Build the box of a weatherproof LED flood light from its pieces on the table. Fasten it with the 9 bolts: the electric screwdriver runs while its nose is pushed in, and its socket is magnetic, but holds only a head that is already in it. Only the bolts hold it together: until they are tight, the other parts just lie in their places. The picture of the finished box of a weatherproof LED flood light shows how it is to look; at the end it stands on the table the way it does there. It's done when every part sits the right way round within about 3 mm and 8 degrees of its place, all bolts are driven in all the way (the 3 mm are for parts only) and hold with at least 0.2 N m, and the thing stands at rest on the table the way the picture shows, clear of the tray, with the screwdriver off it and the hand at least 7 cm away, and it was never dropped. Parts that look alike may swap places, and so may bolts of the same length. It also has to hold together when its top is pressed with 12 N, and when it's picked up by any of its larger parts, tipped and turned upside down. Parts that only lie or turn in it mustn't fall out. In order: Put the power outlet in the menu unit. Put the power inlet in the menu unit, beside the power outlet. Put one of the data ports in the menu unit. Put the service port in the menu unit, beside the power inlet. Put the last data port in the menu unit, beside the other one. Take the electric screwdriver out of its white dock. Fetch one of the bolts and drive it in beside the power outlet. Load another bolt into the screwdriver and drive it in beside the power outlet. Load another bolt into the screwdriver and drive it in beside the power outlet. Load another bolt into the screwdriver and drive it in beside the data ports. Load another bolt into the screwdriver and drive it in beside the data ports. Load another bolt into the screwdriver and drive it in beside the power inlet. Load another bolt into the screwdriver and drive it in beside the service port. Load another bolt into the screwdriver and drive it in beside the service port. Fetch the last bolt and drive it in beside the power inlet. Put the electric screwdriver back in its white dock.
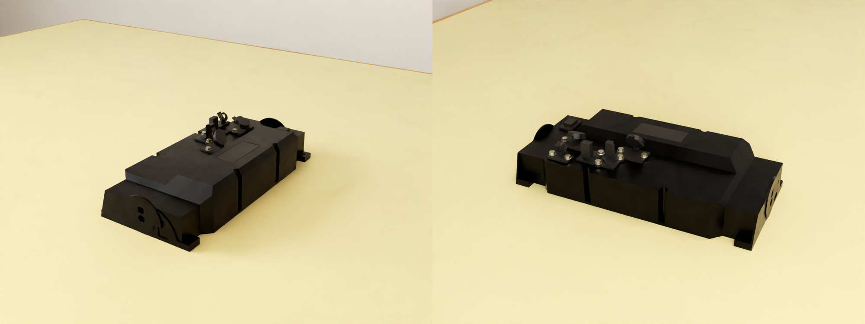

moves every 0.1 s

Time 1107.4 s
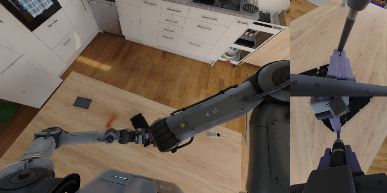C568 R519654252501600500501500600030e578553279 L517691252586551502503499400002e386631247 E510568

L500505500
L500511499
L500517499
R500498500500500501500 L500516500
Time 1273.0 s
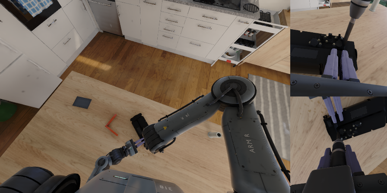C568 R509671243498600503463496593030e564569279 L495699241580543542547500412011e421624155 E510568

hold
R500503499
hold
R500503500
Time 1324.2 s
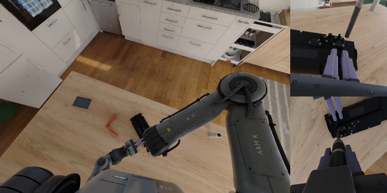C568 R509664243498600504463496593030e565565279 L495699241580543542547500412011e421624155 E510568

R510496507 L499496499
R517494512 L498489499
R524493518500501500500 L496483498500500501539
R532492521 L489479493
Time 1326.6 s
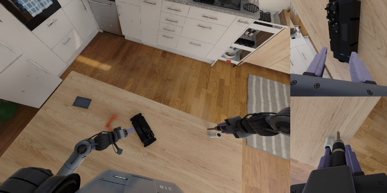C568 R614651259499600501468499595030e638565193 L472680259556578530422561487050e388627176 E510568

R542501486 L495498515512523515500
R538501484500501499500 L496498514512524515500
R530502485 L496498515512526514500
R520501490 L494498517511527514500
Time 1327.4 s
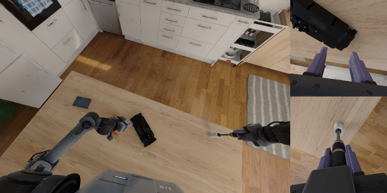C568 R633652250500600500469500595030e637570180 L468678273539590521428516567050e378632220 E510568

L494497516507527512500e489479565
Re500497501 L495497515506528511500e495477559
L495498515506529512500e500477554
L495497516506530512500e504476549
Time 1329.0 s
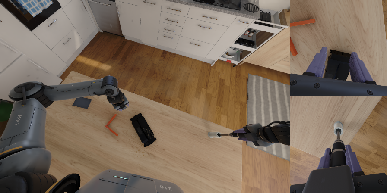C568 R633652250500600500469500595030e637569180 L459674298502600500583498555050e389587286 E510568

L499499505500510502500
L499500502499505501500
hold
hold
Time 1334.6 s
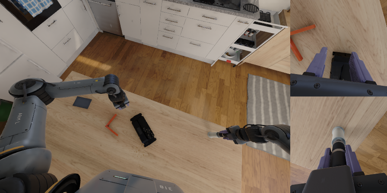C568 R633681250499600500469500595030e638570190 L458674300500600499588500548050e390585288 E510568

R500499500
hold
hold
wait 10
R500500500500500500530
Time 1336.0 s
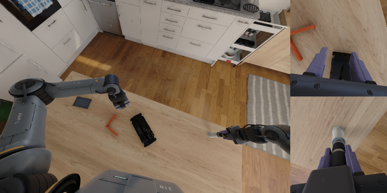C568 R633681250500600500469500595030e638570190 L458674300500600499588500548050e390585288 E510568

hold
hold
hold
hold
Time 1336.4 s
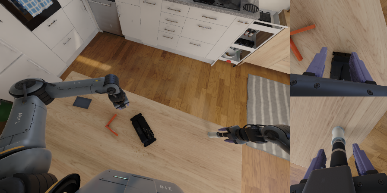C568 R633681250500600500469500595060e638570190 L458674300500600499588500548050e390585288 E510568

hold
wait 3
R500497500
R500492501
R500484501
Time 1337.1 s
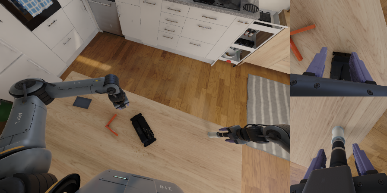C568 R633678251500600500469499595060e638570189 L458674300500600499588500548050e390585288 E510568

R500476501
R501471500
R501469500
R500469499499500500500
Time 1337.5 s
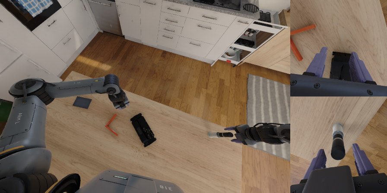C568 R634665251500600501469499595060e637569184 L458674300500600499588500548050e390585288 E510568

R500469499
R500475499
R500484500
R500493500
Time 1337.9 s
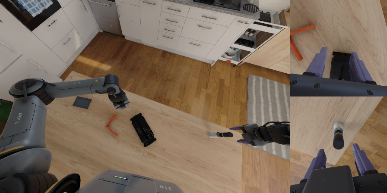C568 R634656251500600500469500595060e637568181 L458674300500600499588500548050e390585288 E510568

hold
R500500500
hold
hold
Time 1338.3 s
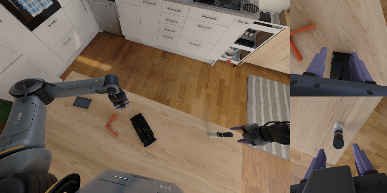C568 R634656251500600500469500595060e637568181 L458674300500600499588500548050e390585288 E510568

hold
hold
hold
hold
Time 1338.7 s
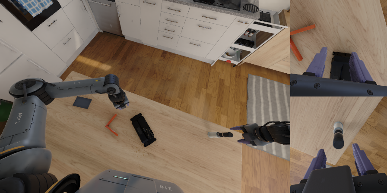C568 R634656251500600500469500595060e637568181 L458674300500600499588500548050e390585288 E510568

done
